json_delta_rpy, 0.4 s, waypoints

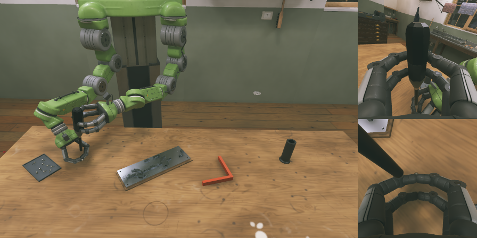R 502 -304 27, 41 43 -80, 49 -85 -20, 0, tips 18 -6 130, 18 5 130, -18 6 130, -18 -5 130. L 534 -265 242, 49 -87 -6, -84 -48 24, 27, tips 18 21 146, 18 -22 146, -18 -22 146, -18 21 146. Base. Camera 1292 -64 717, -81 20 -55, 23 97 1

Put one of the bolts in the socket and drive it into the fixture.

{"right": {"position": {"x": 1.1, "y": 1.4, "z": 6.7}, "rotation": {"roll": 6.2, "pitch": -14.9, "yaw": 4.4}, "thumb": {"thumb_x": 0.0, "thumb_y": 4.5, "thumb_z": -2.5}, "index": {"index_x": 0.0, "index_y": -7.5, "index_z": -4.5}, "middle": {"middle_x": 0.0, "middle_y": -7.6, "middle_z": -4.5}, "ring": {"ring_x": 0.0, "ring_y": 7.5, "ring_z": -4.0}}, "left": {"position": {"x": -0.4, "y": -1.1, "z": -6.4}, "rotation": {"roll": -0.4, "pitch": 0.0, "yaw": -0.3}, "grip": 0.10, "thumb": {"thumb_x": 0.1, "thumb_y": -29.1, "thumb_z": -14.0}, "index": {"index_x": 1.0, "index_y": 43.8, "index_z": -26.0}, "middle": {"middle_x": 1.0, "middle_y": 42.9, "middle_z": -25.0}, "ring": {"ring_x": 1.0, "ring_y": -42.0, "ring_z": -24.0}}}
